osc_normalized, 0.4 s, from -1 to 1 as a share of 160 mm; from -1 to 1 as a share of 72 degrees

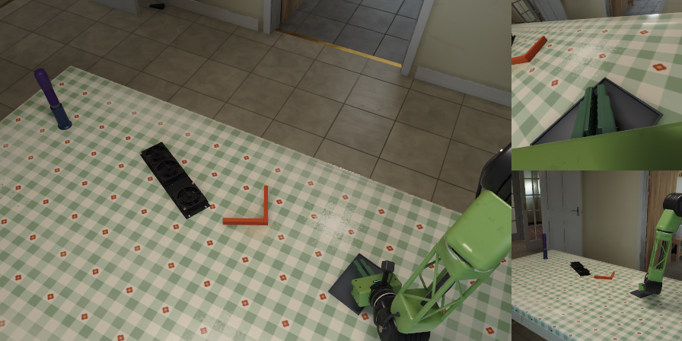R 750 -67 11, -16 -89 -43, -98 19 -2, 6. Base. Camera 1222 317 1084, -25 -57 -78, -92 40 0

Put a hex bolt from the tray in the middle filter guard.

[0.006, 0.000, 0.051, -0.002, 0.002, 0.114, 1.00, 0.000, 0.000, 0.000]
